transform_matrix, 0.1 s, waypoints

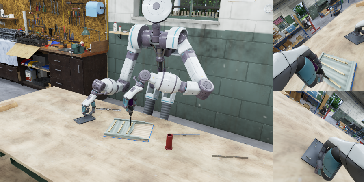R 659 -238 777, 0 0 -100, 97 -22 0, 0, tips 24 44 133, 27 73 135, 9 54 92. L 621 134 921, -3 0 -100, -98 21 3, 23, tips 21 -30 152, 33 -73 154, 8 -75 154. Base. Camera 1916 1053 1608, -78 -53 -33, -56 82 3
right matrix: 0.224 0.975 -0.001 0.659 0.975 -0.224 -0.002 -0.238 -0.002 -0.001 -1.000 0.777; gripper: 0.000; thumb: 0.024 0.044 0.133; index: 0.027 0.073 0.135; middle: 0.009 0.054 0.092
left matrix: -0.208 -0.978 -0.034 0.621 -0.978 0.208 -0.002 0.134 0.009 0.033 -0.999 0.921; gripper: 0.023; thumb: 0.021 -0.030 0.152; index: 0.033 -0.073 0.154; middle: 0.008 -0.075 0.154
base: 0.000 0.000 0.000

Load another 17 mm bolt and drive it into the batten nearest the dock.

right matrix: 0.213 0.977 0.001 0.660 0.977 -0.213 -0.008 -0.238 -0.008 0.003 -1.000 0.777; thumb: 0.024 0.044 0.134; index: 0.027 0.073 0.136
left matrix: -0.208 -0.977 -0.046 0.621 -0.978 0.209 -0.007 0.134 0.017 0.043 -0.999 0.919; gripper: 0.008; thumb: 0.023 -0.066 0.139; index: 0.031 -0.059 0.149; middle: 0.008 -0.055 0.144
